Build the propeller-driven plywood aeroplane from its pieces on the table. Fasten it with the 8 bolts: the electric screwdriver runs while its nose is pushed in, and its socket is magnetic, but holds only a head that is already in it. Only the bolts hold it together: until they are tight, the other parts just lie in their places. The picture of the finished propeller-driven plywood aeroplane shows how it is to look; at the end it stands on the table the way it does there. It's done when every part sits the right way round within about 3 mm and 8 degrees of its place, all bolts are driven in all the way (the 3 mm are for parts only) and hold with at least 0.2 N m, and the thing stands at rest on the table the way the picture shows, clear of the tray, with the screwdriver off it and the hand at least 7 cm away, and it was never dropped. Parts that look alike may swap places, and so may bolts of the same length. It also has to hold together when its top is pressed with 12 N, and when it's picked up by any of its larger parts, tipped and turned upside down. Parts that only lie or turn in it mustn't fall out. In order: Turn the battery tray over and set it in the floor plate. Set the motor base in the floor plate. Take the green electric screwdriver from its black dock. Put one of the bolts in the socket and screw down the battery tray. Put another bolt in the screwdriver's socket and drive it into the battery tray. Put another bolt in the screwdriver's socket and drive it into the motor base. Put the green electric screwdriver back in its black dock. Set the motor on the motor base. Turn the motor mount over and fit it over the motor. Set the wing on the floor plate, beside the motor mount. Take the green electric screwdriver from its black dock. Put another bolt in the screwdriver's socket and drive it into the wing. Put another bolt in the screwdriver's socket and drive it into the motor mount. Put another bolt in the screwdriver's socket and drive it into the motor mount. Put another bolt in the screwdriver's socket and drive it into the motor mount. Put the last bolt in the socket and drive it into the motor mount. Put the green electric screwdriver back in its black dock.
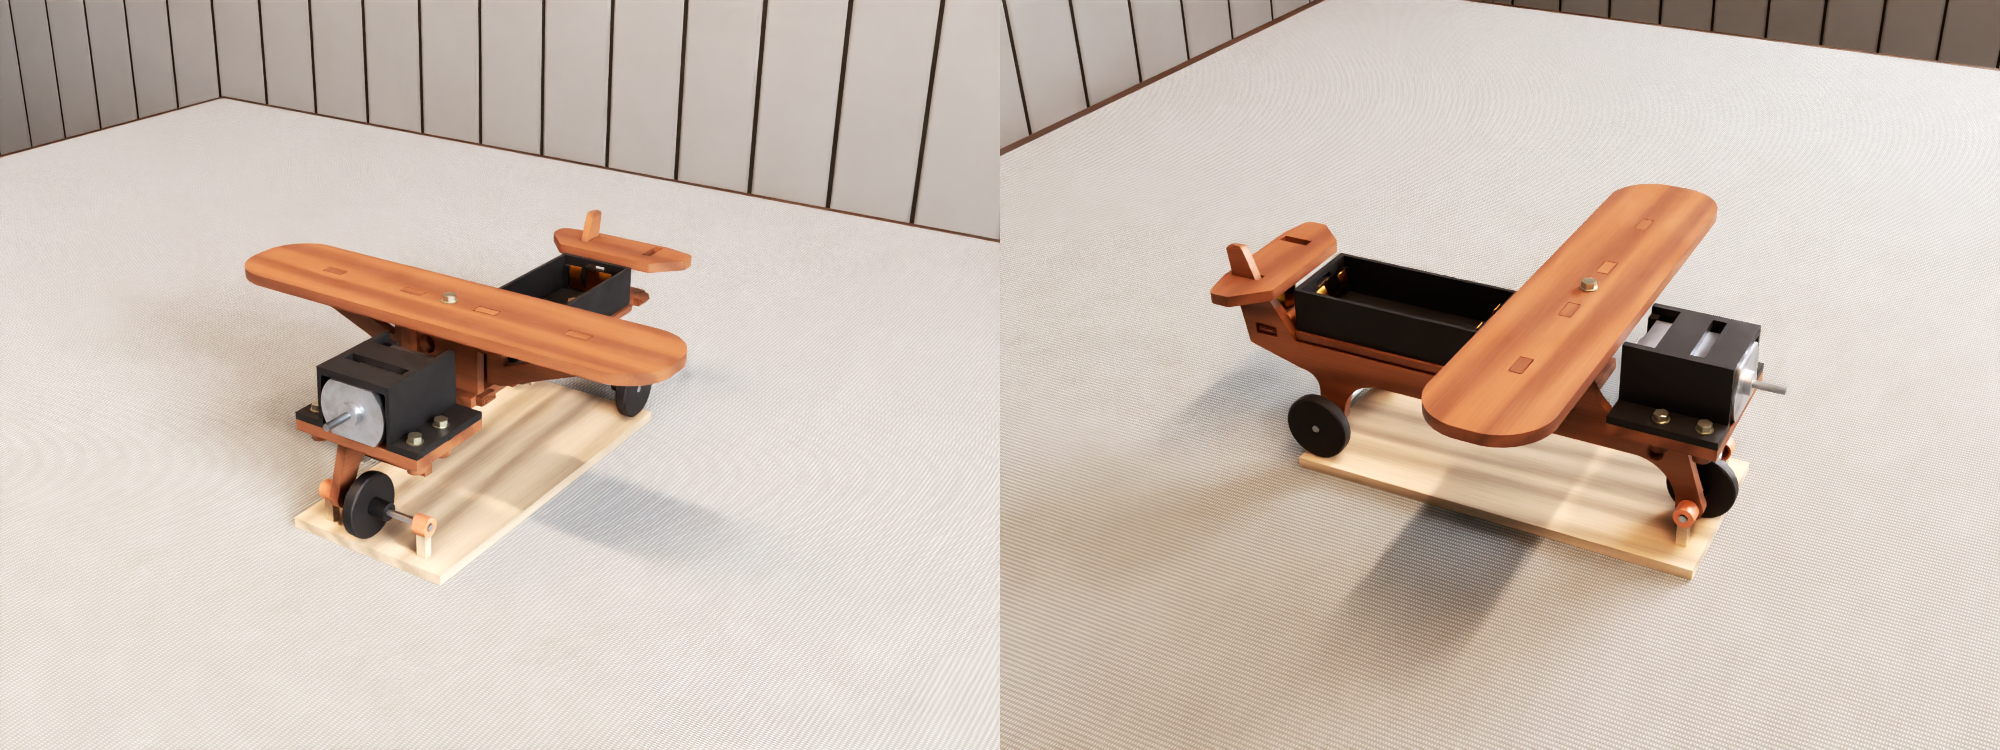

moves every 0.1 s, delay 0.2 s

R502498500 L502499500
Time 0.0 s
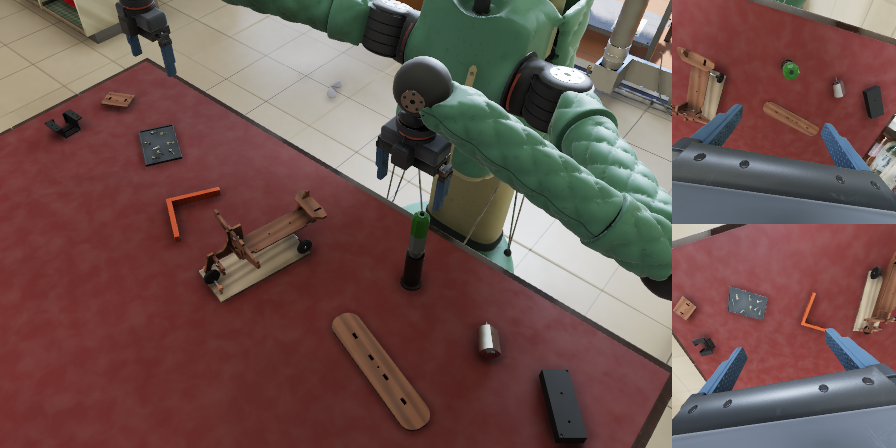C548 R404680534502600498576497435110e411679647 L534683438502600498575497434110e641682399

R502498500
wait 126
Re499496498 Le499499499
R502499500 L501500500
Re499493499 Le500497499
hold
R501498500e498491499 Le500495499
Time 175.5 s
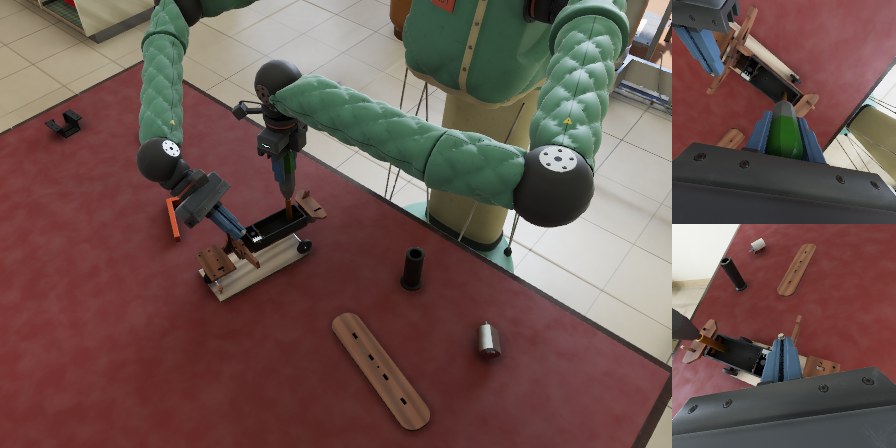C548 R456728450568564464455498411003e410673595 L477708475500600501549499587033e582645407

R502501500 L501502501
R502500500 L501502501
R502500500
hold
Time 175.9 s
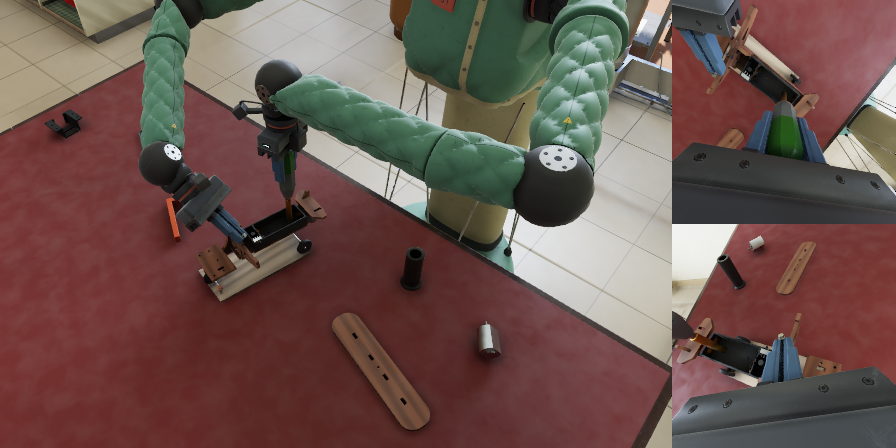C548 R456730450568564464455498411003e410674595 L477708476500600501549499587033e582645407

hold
R502499501
L502502501
hold
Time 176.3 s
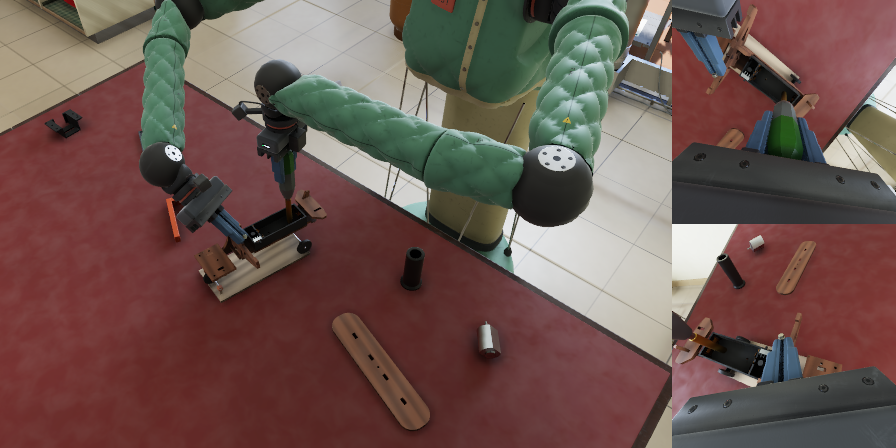C548 R456730450568564464455498411003e410674595 L477708476500600501549499587033e582645407

hold
hold
hold
hold
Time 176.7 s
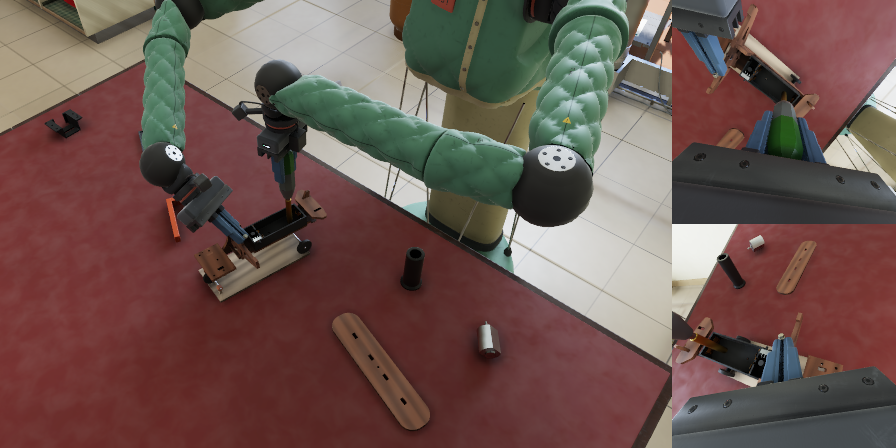C548 R456730450568564464455498411003e410674595 L477708476500600501549499587033e582645407

hold
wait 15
R501499500 L501500501
R501500500 L501499501
L501497500
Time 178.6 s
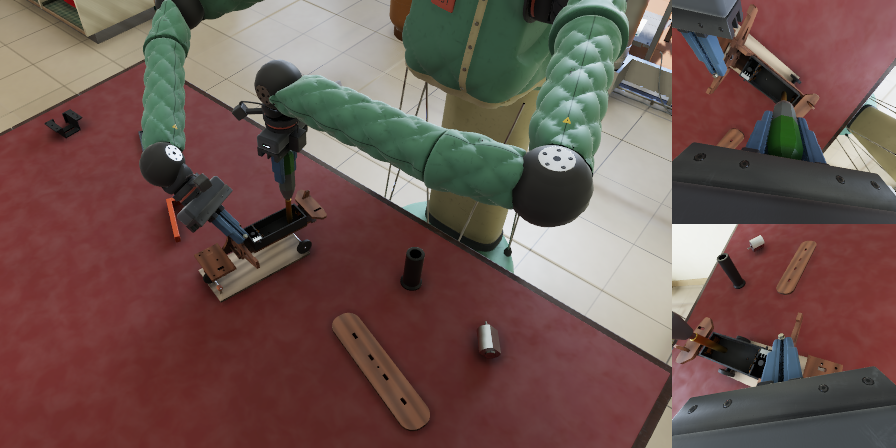C548 R456730450568564464455498411003e410674595 L477708476500600501549499587033e582645407

R502501500 L502495500
R502501499 L502494501
L502489501
L501484500
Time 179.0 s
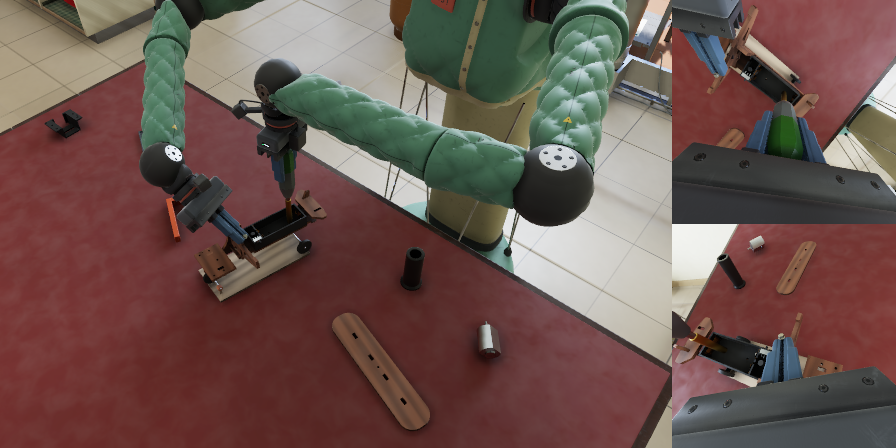C548 R456730450568564464455498411003e410675595 L477708476500600501549499587033e582645407

R502500501 L501478499
R502498501 L501471499
R502493502 L502464500
R501487504500500499500 L502461501
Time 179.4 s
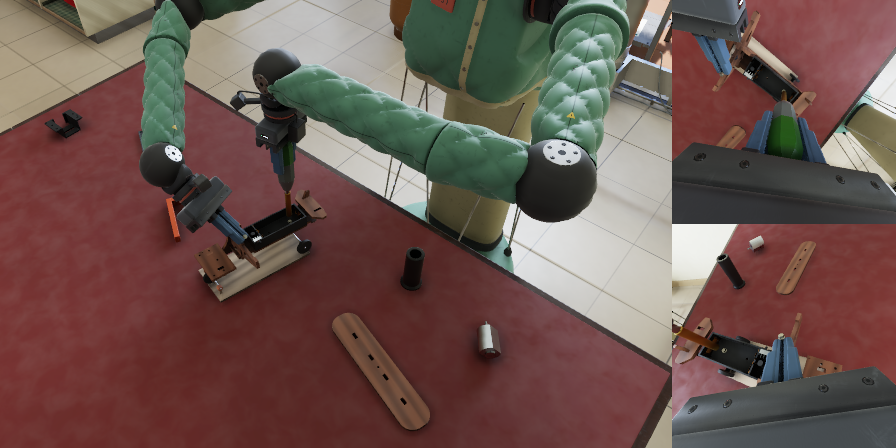C548 R456730450568564464455498411003e410675595 L477701475500600502549498587033e582642407

R499485510499501497500 L499465504
R496488517497501495500 L493472507
R492494525496501493500 L484481511
R489499532495501491500 L475490515
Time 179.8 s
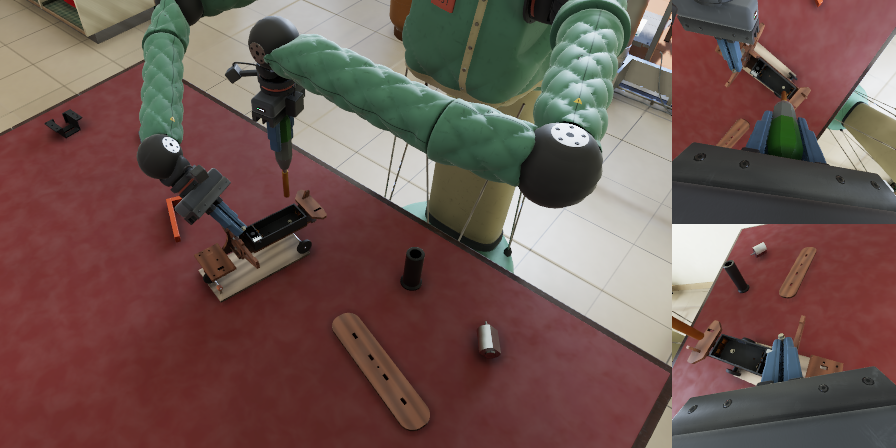C548 R455726453569562463454498411003e410674598 L476686476500600502549498587033e581634407

R489501536494501489500e504516534 L469495520
R489500536494501488500 L467496522
R489500537494501489500 L468495522
R489501538494501489500 L469495522
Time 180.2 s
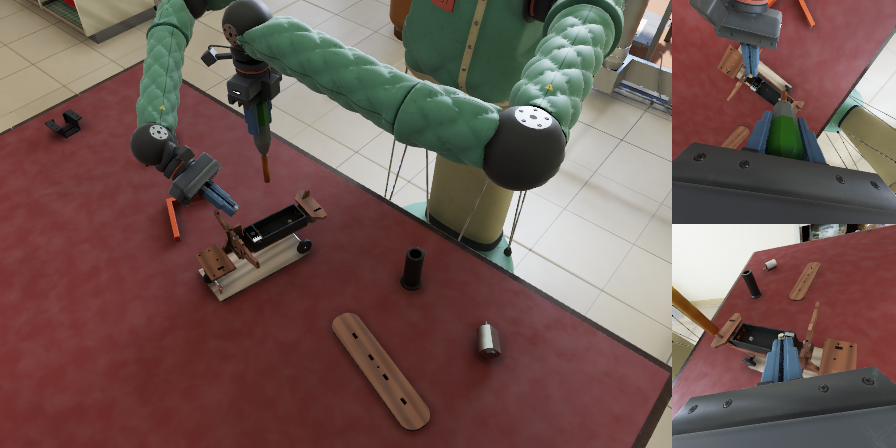C548 R450725467577548457452498412003e410678614 L464683484501600502549498587033e570632413

R489501538495501489500 L469495521
R489502540495500489500 L467496520
R491502536494500489500e508508525 L473498516
R492501532495501490500 L481502513
